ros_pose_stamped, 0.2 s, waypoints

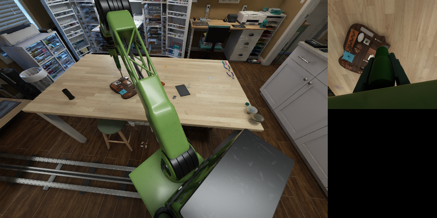R 1013 -160 180, 1 0 -100, 81 -58 1, 37. Base. Camera -2 145 710, 48 -41 -78, -65 -76 0
pose: {position: {x: 1.0127, y: -0.1600, z: 0.1800}, orientation: {x: 0.890, y: 0.456, z: 0.005, w: 0.002}}
gripper: {position: 0.0370}
base: {forward: 0.0000, left: 0.0000, turn_left: 0.000}

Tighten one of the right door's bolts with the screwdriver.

pose: {position: {x: 1.0121, y: -0.1607, z: 0.1790}, orientation: {x: 0.890, y: 0.456, z: 0.005, w: 0.002}}
gripper: {position: 0.0287}
base: {forward: 0.0001, left: 0.0001, turn_left: 0.000}
